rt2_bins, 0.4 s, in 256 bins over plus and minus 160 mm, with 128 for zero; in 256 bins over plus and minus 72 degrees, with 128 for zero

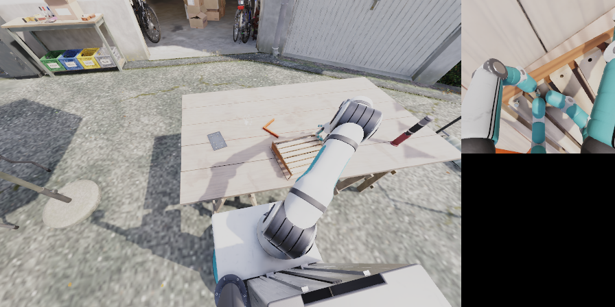R 514 -515 834, 0 0 -100, -8 100 0, 19, tips 0 -17 132, 112 -36 129, 11 15 133, -10 15 133, -113 -36 130. Base. Head -11 55. Camera 13 170 1573, 57 -11 -82, -18 -98 0

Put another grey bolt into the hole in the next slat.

0 139 126 157 128 128 128 232 128 130 127 128 128 128 126 126 127 129 125 127 128 128 127 128 128 128 128 128
